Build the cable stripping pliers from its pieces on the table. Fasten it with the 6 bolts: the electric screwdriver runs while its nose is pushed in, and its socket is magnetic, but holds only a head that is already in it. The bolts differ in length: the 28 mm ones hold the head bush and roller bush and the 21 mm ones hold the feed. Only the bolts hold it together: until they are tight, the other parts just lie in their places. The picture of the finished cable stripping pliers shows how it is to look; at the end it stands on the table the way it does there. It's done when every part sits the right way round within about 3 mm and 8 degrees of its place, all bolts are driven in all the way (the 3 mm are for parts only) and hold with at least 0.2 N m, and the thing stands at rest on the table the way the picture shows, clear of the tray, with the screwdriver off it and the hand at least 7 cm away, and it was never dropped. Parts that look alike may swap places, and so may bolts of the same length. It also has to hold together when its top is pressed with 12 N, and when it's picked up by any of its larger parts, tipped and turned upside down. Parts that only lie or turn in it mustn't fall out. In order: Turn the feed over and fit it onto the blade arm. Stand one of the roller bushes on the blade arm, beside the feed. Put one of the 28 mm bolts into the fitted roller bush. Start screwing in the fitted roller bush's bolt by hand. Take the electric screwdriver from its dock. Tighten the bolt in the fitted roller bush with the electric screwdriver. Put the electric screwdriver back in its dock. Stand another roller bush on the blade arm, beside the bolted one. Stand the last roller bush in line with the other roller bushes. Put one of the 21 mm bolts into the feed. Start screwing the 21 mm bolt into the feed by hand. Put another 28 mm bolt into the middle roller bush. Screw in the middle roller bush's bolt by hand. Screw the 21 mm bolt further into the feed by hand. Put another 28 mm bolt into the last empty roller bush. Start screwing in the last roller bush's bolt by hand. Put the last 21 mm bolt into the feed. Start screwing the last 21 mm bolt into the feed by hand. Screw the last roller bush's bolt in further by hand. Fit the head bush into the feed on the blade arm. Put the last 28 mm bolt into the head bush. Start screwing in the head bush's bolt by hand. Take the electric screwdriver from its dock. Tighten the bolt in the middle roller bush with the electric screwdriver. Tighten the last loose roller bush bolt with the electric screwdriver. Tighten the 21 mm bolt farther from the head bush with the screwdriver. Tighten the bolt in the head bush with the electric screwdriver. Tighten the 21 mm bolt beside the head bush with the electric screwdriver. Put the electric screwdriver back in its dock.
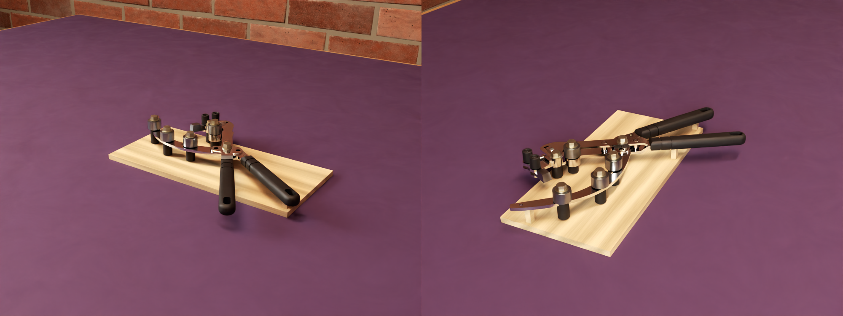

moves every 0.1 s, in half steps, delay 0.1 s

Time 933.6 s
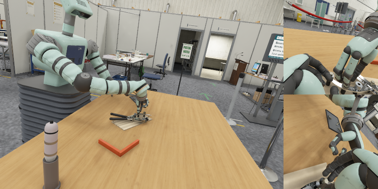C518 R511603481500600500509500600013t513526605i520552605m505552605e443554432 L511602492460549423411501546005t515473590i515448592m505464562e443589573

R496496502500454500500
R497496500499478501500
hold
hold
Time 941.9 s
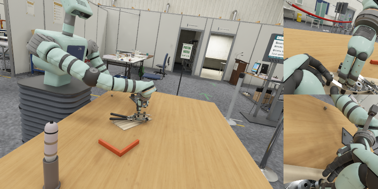C518 R511603481500600500487500599007t512530605i520549605m506549605e446550439 L511602492460549423411501546005t515473590i515448592m505464562e443589573

Rt501505498i500500499m500499499
R496498499499512499500t500502499i500499500m500498500
R496498499499530499500
R497496500500554500500
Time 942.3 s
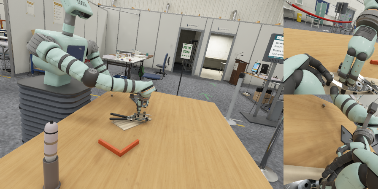C518 R511603481500600499498501600004t512531604i520548605m506548605e444552435 L511602492460549423411501546005t515473590i515448592m505464562e443589573

R496496502500576500500t501504499m500499499
R494498500500586500500i500500499
R494498500500590500500t501505499i500499499m500499499
R496496502501590499500
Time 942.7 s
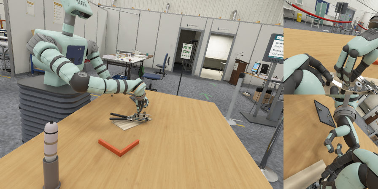C518 R511603480499600498558502581003t512532604i520548605m506548605e437553421 L511602492460549423411501546005t515473590i515448592m505464562e443589573

R496498504501590499500
R497498506501590499500t501503499
R499498504501590499500
R499498501500592500500
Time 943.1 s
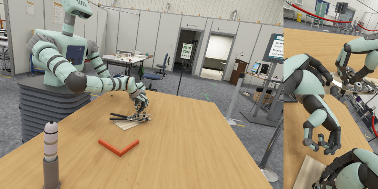C518 R510603480499600500597501526002t512533604i520547605m506548605e436554420 L511602492460549423411501546005t515473590i515448592m505464562e443589573

R500498503499592499500t501503499
R500498503499580499500
R497496503499560499500
R497498503497536500500
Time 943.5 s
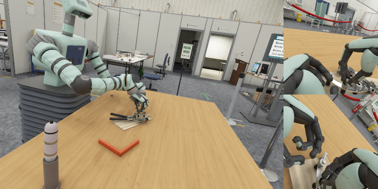C518 R509603480499600501595501468002t512533604i520547605m506548605e439559430 L511602492460549423411501546005t515473590i515448592m505464562e443589573

R499498501497516500500
hold
hold
hold
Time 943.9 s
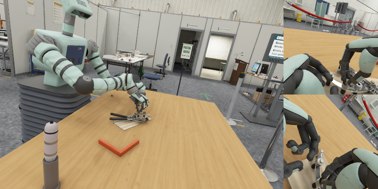C518 R509603480499600500592501462002t512533604i520547605m506548605e440559432 L511602492460549423411501546005t515473590i515448592m505464562e443589573

hold
Rt501501500i500501501m500499500
Rt501496500i500503500m500502500
Rt501494500i500505500m500504500
Rt501494500m500504500
Rm500503500
R497496500500496500500
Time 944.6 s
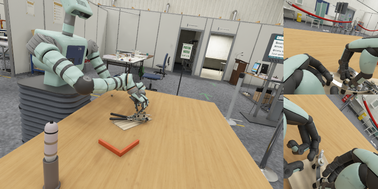C518 R509603480499600500592501462010t513528604i520551605m506551605e440559432 L511602492460549423411501546005t515473590i515448592m505464562e443589573

R497496500500480500500
R499496499500460500500
R497496497500438500500e488478454
R496498499501420501500
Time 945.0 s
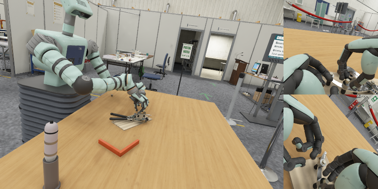C518 R510603481499600500599501483013t513527604i520552605m506552605e438557426 L511602493460549423411501546005t515473590i515448592m505464562e443589573

R497496497503410500500
R497498497503408500500
R500498497501408501500
R501496496500410500500
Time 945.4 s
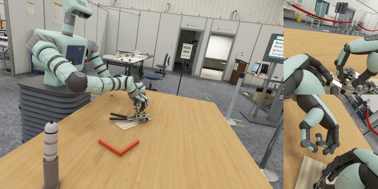C518 R510604480498600499587502549013t513527604i520552605m506552605e437551419 L511602492460549423411501546005t515473590i515448592m505464562e443589573

R503494497501410499500
R500496500503408500500
R499496501501410501500
R499494501501412501500
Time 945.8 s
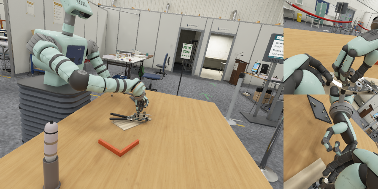C518 R511603480499600499536501593013t513527604i520552605m506552605e441551426 L511602492460549423411501546005t515473590i515448592m505464562e443589573

R499494501501428501500
R497496503500450500500
R496496502499472499500
hold
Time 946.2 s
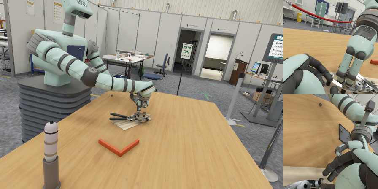C518 R511603481500600500489500599013t513527604i520552605m506552605e447549439 L512602492460549423411501546005t515473590i515448592m505464562e443589573

hold
Rt500501500i500499500m500498500
Rt500504500i500496500m500495500
hold
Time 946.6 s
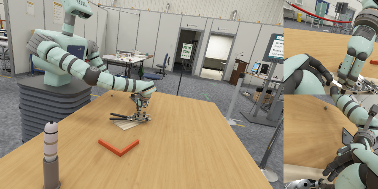C518 R511603481500600500487500599012t513527604i520552605m506552605e447549440 L511602492460549423411501546005t515473590i515448592m505464562e443589573

Ri500496500m500496500
Rt499500500i500501500m500499500
Rt500502499i499500500m500499499
hold
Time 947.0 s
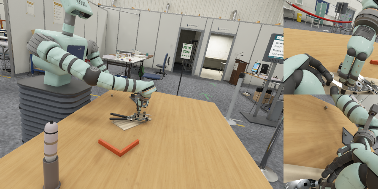C518 R511603481500600499487501599005t513530604i520549605m506547605e447549440 L511602492460549423411501546005t515473590i515448592m505464562e443589573

Rt500503500i500498500m500499500
hold
Rt500502500
R494496500500504500500t500503499m500498499
R494498500500520500500i499499500
R497498500500540500500
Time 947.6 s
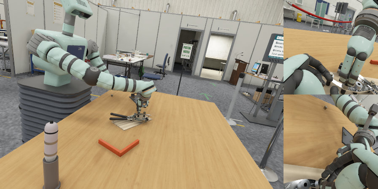C518 R511603481500600499488501599004t513531604i520547605m506547605e446549439 L511602492460549423411501546005t515473590i515448592m505464562e443589573

R496496499500562500500
R496496499500582500500
R496496499500590500500i500498499
R496496502501590499500
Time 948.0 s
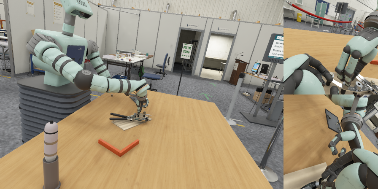C518 R511603480498600498542502591003t512531604i519547605m506547605e439551422 L511602492460549423411501546005t515473590i515448592m505464562e443589573

R496498502501588499500
R494498503501590499500i500499500
R496498504500590500500
R497498503499590499500t501502500
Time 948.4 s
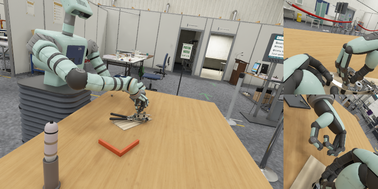C518 R510603480498600500590502544003t512532604i520546605m506548605e437550419 L511602492460549423411501546005t515473590i515448592m505464562e443589573

R499498501499592499500
R499498501499590499500
R499496501499572499500
R497496500499550499500t501502499e516506539
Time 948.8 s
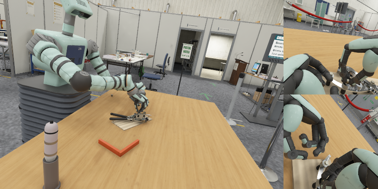C518 R510603480499600501598501479002t512532604i520546605m506548605e440554427 L511602492460549423411501546005t515473590i515448592m505464562e443589573

R497496500497528500500
Rm499496499
hold
hold
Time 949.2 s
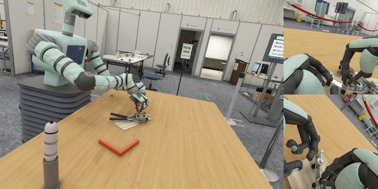C518 R509603480499600501592501462002t512533604i520546605m506547605e441554430 L511602492460549423411501546005t515473590i515448592m505464562e443589573

Rm500497499
hold
R496496502
hold
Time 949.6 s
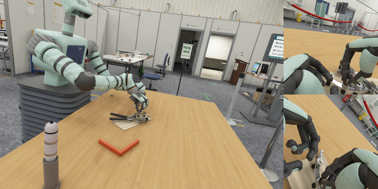C518 R509603480499600500592501462001t513532604i520546605m505547606e441554430 L511602492460549423411501546005t515473590i515448592m505464562e443589573

R496498504
R495498506
hold
Rt500501500
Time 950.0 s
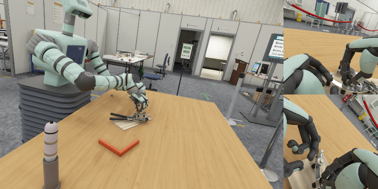C518 R509603480499600500592501462000t513534603i520546605m505547606e441554431 L511602492460549423411501546005t515473590i515448592m505464562e443589573

Rt500498501i500502500m500500499
Rt500494501i500505500m500504499
Rt500493501i500506500m500505499
Rm500505500
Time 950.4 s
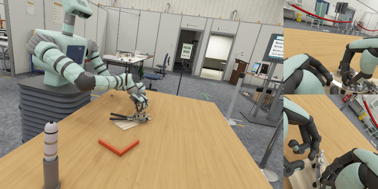C518 R509603481499600500592501462006t513531604i520549605m505549605e441554431 L511602492460549423411501546005t515473590i515448592m505464562e443589573

Rm500504500
Rt500498500m500502500
R499492499m500500501
R497488500m500499500
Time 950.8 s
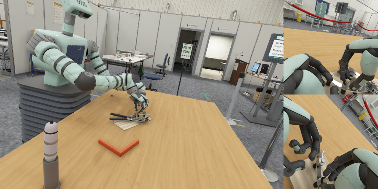C518 R509603481499600500592501462014t513527604i520552605m505554605e441554431 L511602492460549423411501546005t515473590i515448592m505464562e443589573

R497482500m500499500
R497478500
R499482499
R499488499
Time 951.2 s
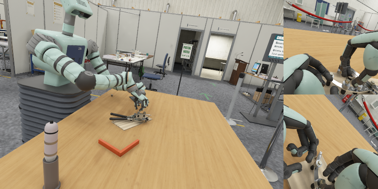C518 R509600481499600500592501462014t513526604i520552605m505553605e442553430 L511602492460549423411501546005t515473590i515448592m505464562e443589573

hold
hold
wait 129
R497498500500498500500
R497498497500492500500
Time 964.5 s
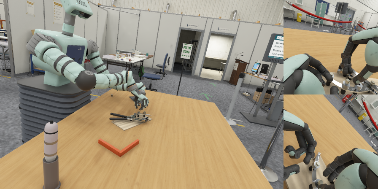C518 R509599481499600500593501462014t513526604i520552605m505553605e442553430 L511602492460549423411501546005t515473590i515448592m505464562e443589573

R495496493500484500500
R494496492501476499500
R493498490501468499500
R491496489500464500500
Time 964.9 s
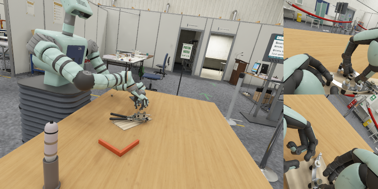C518 R509599480499600500596501473014t513526604i520552605m505553605e440552426 L511602492460549423411501546005t515473590i515448592m505464562e443589573

R491496489500464500500
R491496489500466500500
R491496489500466500500
R493498490501464501500
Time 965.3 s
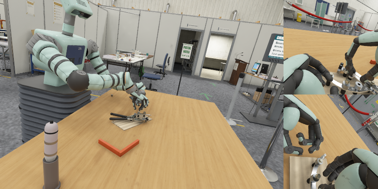C518 R507599477499600500600501504014t513526604i520552605m505553605e436551417 L511602492460549423411501546005t515473590i515448592m505464562e443589573

R494498489501464501500
R492496488500464500500
R491496489500464500500e491484478
R490496490501464501500
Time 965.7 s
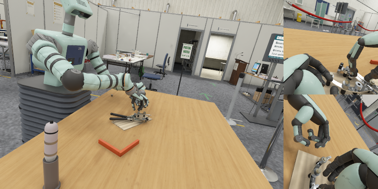C518 R506599475499600500595501531014t513526604i520552605m505553605e433548412 L511602492460549423411501546005t515473590i515448592m505464562e443589573

R491496492501464501500
R493496490500464500500
R493498490500464500500
R493498490500464500500
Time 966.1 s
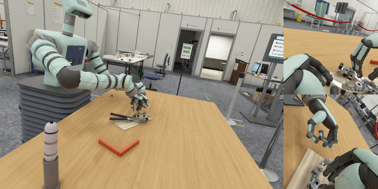C518 R505599473499600500583501556014t513526604i520552605m505553605e432546409 L511602492460549423411501546005t515473590i515448592m505464562e443589573

R491496489500466500500
R492496488500466500500
R493496490500464500500
R493496490500464500500
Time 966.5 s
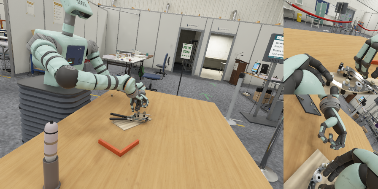C518 R504599470499600500565501576014t513526604i520552605m505553605e431546408 L511602492460549423411501546005t515473590i515448592m505464562e443589573

R491496489500464500500
R490496490500464500500
R491496492500464500500
R493496490500464500500
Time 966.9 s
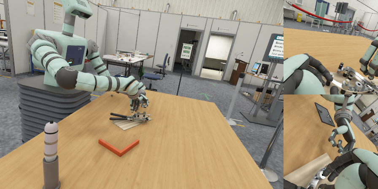C518 R502599468499600500544500590014t513526604i520552605m505553605e431547409 L511602492460549423411501546005t515473590i515448592m505464562e443589573

R493496490500464500500
R493496490500466500500
R493498490499468499500
R493504493497474500500
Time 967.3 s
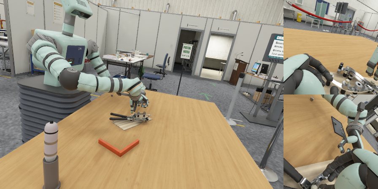C518 R501598466500600500515500599014t513526604i520552605m505553605e434548413 L511602492460549423411501546005t515473590i515448592m505464562e443589573

R496506496499486501500
R496504499500494500500
R497502500
hold
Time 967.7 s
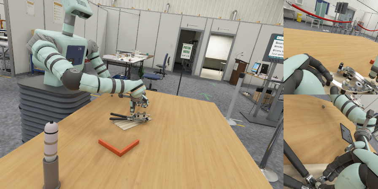C518 R500600465500600500505500600014t513526604i520552605m505553605e434549414 L511602492460549423411501546005t515473590i515448592m505464562e443589573

hold
R497498500
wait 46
R499496501
R500498503499500501500
